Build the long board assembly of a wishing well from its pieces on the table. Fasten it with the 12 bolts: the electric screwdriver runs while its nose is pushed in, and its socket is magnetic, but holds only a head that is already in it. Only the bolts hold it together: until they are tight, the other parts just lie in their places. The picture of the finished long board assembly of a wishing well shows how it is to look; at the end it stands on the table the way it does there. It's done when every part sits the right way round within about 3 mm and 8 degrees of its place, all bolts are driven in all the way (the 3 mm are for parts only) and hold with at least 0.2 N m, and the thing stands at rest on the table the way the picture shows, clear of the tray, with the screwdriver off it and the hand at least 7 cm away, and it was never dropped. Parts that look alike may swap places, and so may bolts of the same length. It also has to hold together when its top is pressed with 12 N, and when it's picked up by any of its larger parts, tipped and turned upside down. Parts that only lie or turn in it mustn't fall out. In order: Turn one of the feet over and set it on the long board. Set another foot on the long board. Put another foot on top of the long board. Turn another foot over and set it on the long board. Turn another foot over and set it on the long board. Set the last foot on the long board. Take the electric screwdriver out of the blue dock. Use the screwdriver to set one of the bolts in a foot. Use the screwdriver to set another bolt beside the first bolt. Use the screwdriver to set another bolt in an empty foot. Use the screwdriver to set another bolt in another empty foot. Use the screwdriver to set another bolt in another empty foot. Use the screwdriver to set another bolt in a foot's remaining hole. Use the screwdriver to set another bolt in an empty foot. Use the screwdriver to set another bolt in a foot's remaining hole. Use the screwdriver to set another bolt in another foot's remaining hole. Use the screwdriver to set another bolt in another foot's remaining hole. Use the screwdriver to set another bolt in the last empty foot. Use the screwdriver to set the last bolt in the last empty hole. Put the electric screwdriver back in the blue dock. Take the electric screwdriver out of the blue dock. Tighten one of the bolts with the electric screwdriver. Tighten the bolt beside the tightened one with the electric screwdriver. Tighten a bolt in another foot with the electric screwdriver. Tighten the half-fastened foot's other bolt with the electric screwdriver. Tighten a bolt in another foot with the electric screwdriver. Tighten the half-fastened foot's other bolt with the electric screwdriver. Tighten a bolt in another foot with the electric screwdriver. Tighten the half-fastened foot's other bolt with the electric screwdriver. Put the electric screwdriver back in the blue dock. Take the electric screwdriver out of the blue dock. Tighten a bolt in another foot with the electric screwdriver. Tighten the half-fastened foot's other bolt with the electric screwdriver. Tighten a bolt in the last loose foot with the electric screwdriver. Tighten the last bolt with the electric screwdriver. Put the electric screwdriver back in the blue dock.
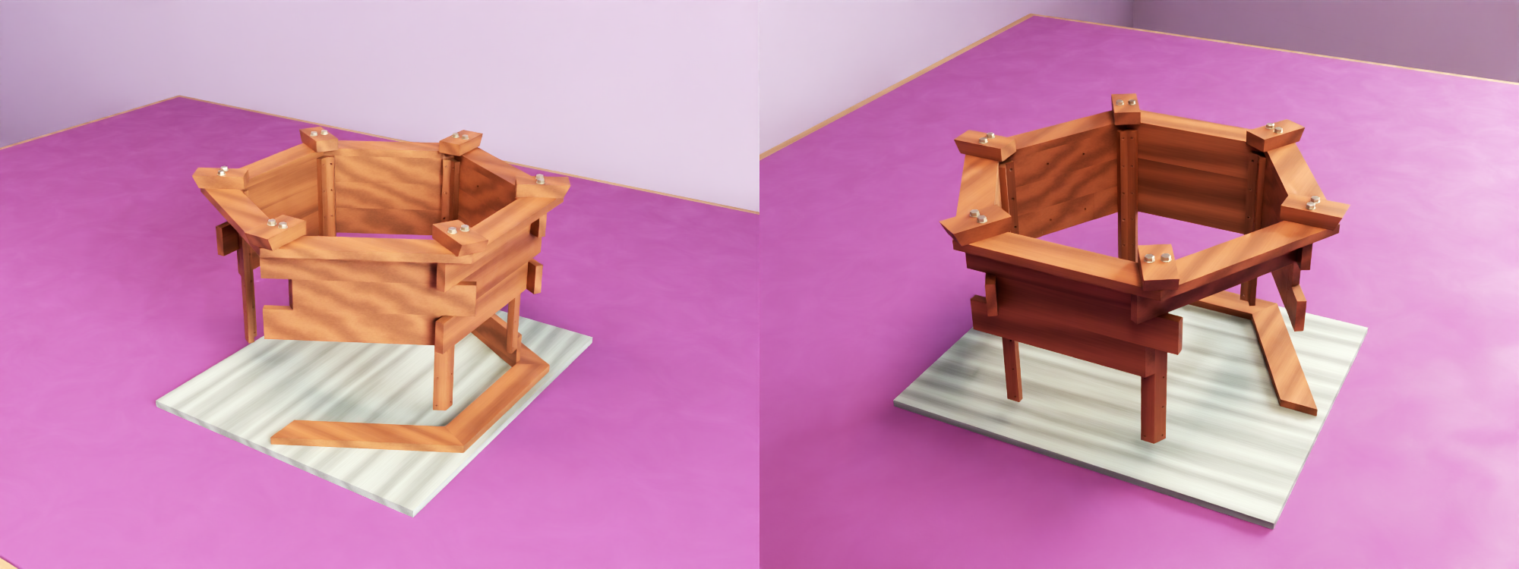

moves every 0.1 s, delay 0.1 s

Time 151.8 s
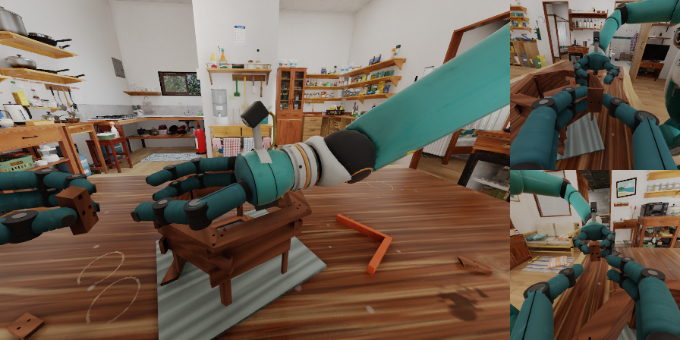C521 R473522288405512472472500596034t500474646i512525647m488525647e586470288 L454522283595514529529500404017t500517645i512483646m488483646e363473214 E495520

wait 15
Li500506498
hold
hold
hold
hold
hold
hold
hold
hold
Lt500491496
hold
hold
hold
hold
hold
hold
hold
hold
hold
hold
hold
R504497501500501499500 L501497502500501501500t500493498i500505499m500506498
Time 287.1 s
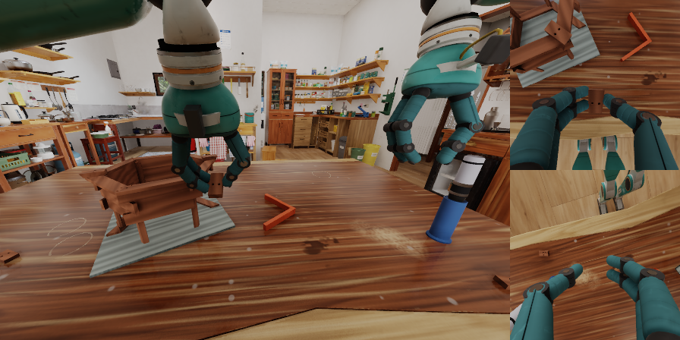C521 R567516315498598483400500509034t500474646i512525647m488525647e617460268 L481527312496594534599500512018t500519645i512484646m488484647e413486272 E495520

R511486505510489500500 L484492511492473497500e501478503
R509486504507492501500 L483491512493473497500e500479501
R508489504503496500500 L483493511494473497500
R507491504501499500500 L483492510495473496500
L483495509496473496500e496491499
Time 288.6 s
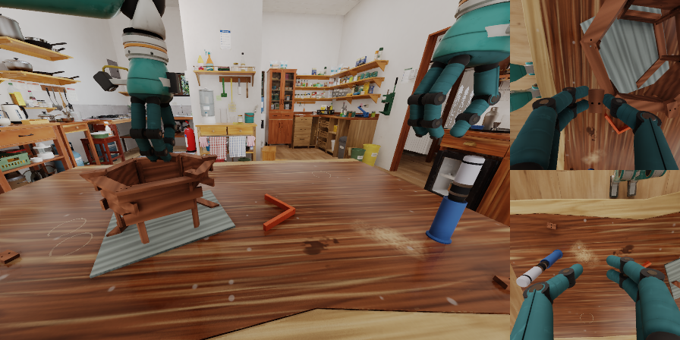C521 R574507319500600499400500490034t500474646i512525647m488525647e622456262 L454519327499600499488501599018t500519645i512484646m488484647e407471271 E495520

L485500507501472497500
L486500507501472497500i500502500
L487500507502472498500
L486500507502471498500
L486501507502471498500i500503499
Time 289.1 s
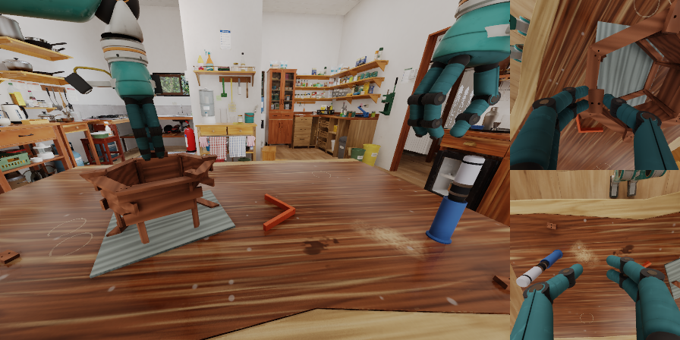C521 R574507319500600499400500490034t500474646i512525647m488525647e622456262 L446519331504600502439501579018t500519645i512484647m488484647e402472268 E495520

L486501507502472498500
L486502507502472499500
L487504507502472499500
L490506505502474499500
L492508504502476500500
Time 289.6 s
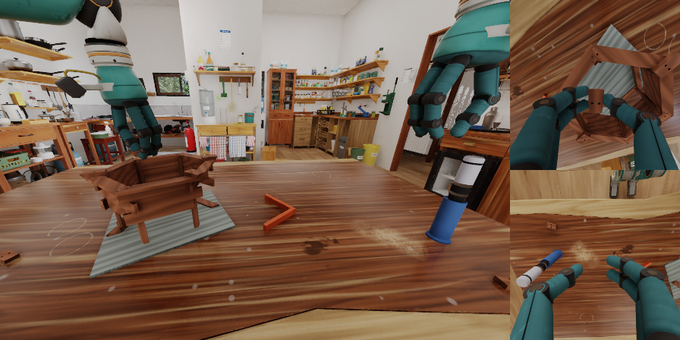C521 R574507319500600499400500490034t500474646i512525647m488525647e622456262 L439520334505600508409501541018t500519645i512484647m488484647e398473266 E495520

L494508503502479500500
L496508502501482500500
L497509501501488500500
L499512501501495500500
L499512501500498500500
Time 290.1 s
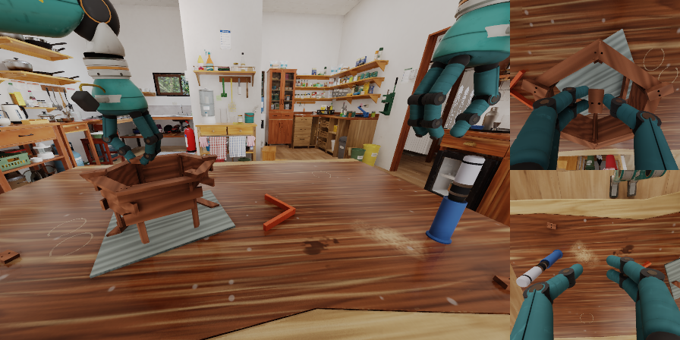C521 R574507319500600499400500490034t500474646i512525647m488525647e622456262 L435525336501599512400501501018t500519645i512484647m488484647e397475265 E495520

hold
L500502500
hold
hold
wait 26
L500500496
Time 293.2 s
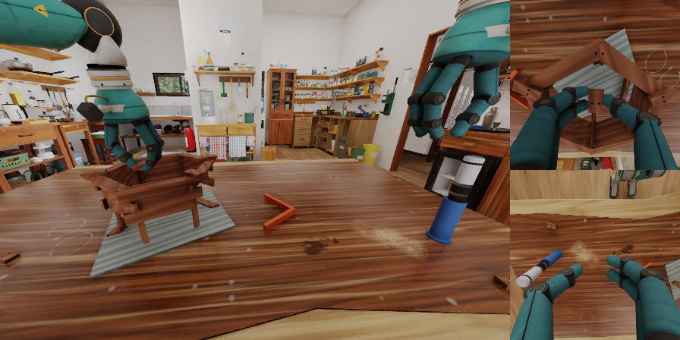C521 R574507319500600499400500490034t500474646i512525647m488525647e622456262 L435528336501599512400501499018t500519645i512484647m488484647e397477265 E495520

L499500491
L499501485500501500500t500497499
L500502480500501499500
L500503478
L500503478i500502499
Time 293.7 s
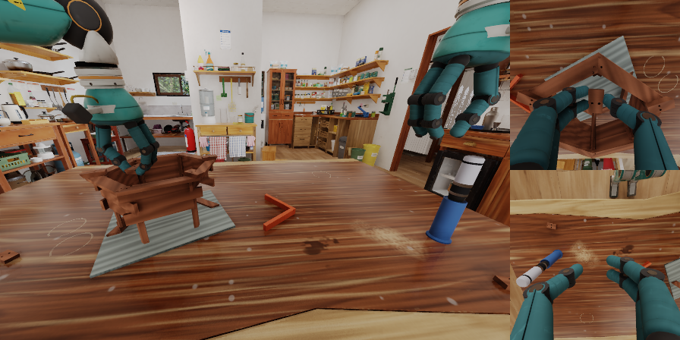C521 R574507319500600499400500490034t500474646i512525647m488525647e622456262 L435528330501599513400501500018t500519645i512484647m488484647e393477261 E495520

L500502480500501499500
L500503483m500503499
L500505488
L500507493499500500500
L499506497
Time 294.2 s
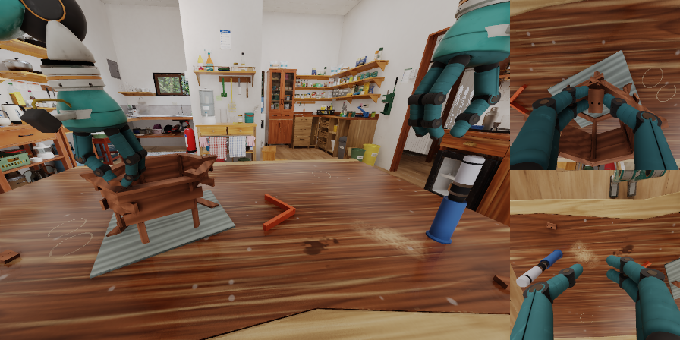C521 R574507319500600499400500490034t500474646i512525647m488525647e622456262 L435530321502599513400502501018t500519645i512484646m488484647e386478255 E495520

L500504500
hold
L500501500
L499501500
hold
L500501500t500499500i500501500m500501500
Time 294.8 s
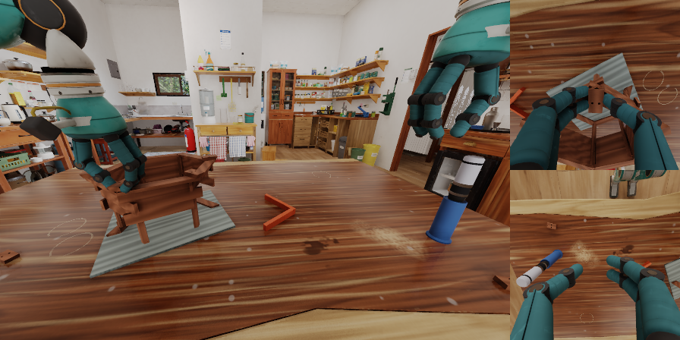C521 R574507319500600499400500490034t500474646i512525647m488525647e622456262 L435532320502599512400502501018t500519645i512484646m488484647e386479255 E495520

Lt500501500i500501500m500501500
Lt500502500i500498500m500498500
Lt500503500i500497500m500497500
Lt500504500i500496500m500496500
Lt500505501i500496500m500496500
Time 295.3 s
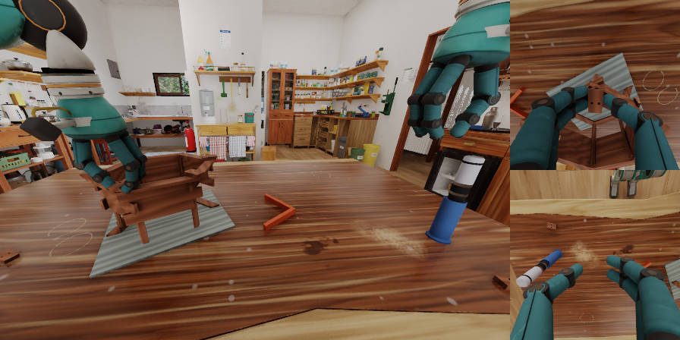C521 R574507319500600499400500490034t500474646i512525647m488525647e622456262 L435532320502599512400502501021t500520645i512482647m488482647e386479255 E495520

Li500496500
Lm500498500
Lt500503500i500499500
Lt500503500
Lt500503500
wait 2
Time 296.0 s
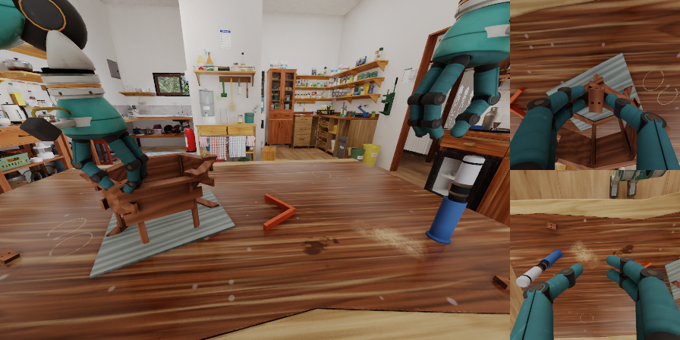C521 R574507319500600499400500490034t500474646i512525647m488525647e622456262 L435532320502599512400502501030t500525645i512478647m488479647e386479255 E495520

hold
hold
hold
hold
hold
Lt500501501
hold
Lt500500501
hold
hold
hold
hold
hold
hold
hold
Lt500500499
hold
hold
hold
hold
hold
hold
hold
Lt500499501
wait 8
Lt500500499
hold
hold
hold
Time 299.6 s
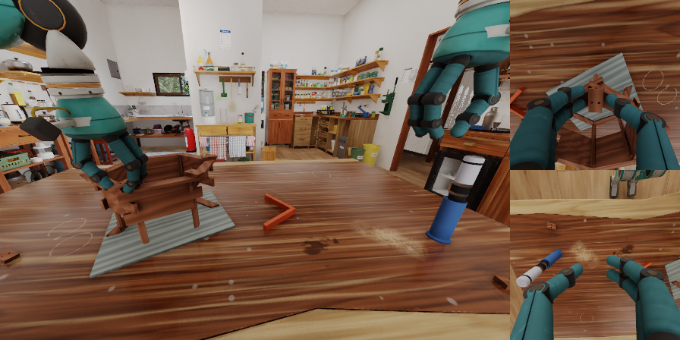C521 R574507319500600499400500490034t500474646i512525647m488525647e622456262 L435532320502599512400502501030t500525645i512478647m488479647e386479255 E495520

Lt500499500
hold
hold
hold
hold
hold
hold
hold
hold
Lt500500501
hold
hold
hold
hold
hold
Lt500501500
hold
hold
hold
Lt500501500
hold
hold
Lt500501500
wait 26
R501501500 L500499500
R506508499500498500500 L499490499500502500500
R514516497500494500500 L498478498499506500500t500500501m500498500
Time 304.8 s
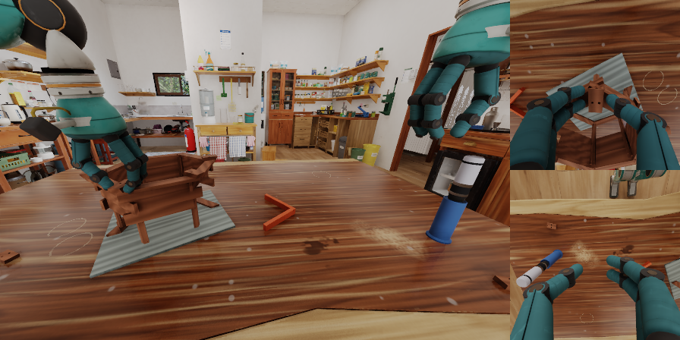C521 R575508319500600499401500490034t500474646i512525647m488525647e622456262 L435532320502599512400502501030t500525645i512478647m488479647e386479255 E495520

R524524494500487500500 L491469493498513501500t500499500
R531530491500479500500t500498500i500502500m500502500 L482465487496520501500
R533534490501474500500 L473469481496524502500i500499500
R533536491501473500500 L467475478496526502500m500500499
R534537491500473500500 L466481478496524502500
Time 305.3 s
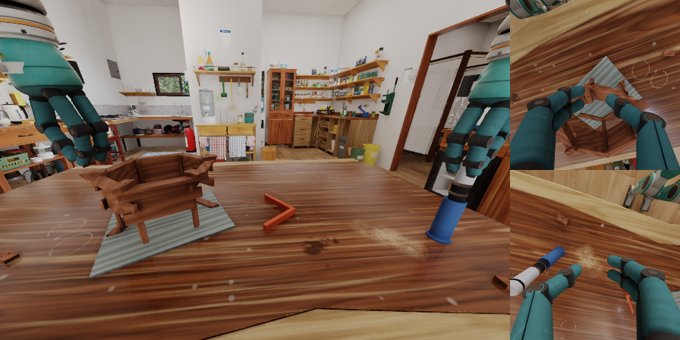C521 R589523315500600500410500457037t500472646i512526647m488526647e628459254 L426516313503600507406500533030t500524645i512477647m488477647e381471251 E495520

R536538491500472500500 L469484481496521503500
R536538491500472500500 L474487483497518503500
R534536492500473500500 L479489486497514502500
R534537492500472500500 L482492489498508501500
R533536493501473500500 L487494493
